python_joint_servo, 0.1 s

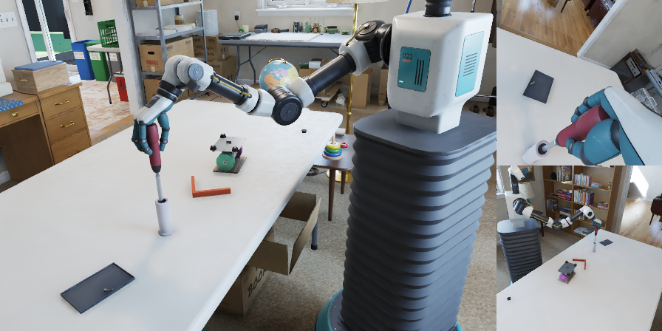R joints 57 16 67 18 -83 -5, 678 -359 271, 6 4 -100, 100 0 6, 22, tips 16 28 124, 23 64 125, 7 67 125, -10 43 56, -22 42 51. Torso joints 357. Base. Camera 1049 607 682, -52 -74 -43, -81 59 -4
arm.servo_j([0.991, 0.286, 1.168, 0.309, -1.442, -0.095])
arm.gripper.move(0.022)
arm.move_thumb(0.016, 0.028, 0.124)
arm.move_index(0.023, 0.064, 0.125)
arm.move_middle(0.007, 0.067, 0.125)
arm.move_ring(-0.010, 0.043, 0.056)
arm.move_little(-0.022, 0.042, 0.051)
torso.move(0.357)
base.move(0.000, 0.000, 0.000)

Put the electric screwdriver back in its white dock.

arm.servo_j([0.963, 0.283, 1.161, 0.308, -1.409, -0.096])
arm.gripper.move(0.007)
arm.move_thumb(0.017, 0.049, 0.117)
arm.move_index(0.023, 0.055, 0.122)
arm.move_middle(0.006, 0.055, 0.121)
arm.move_ring(-0.010, 0.042, 0.056)
arm.move_little(-0.021, 0.042, 0.051)
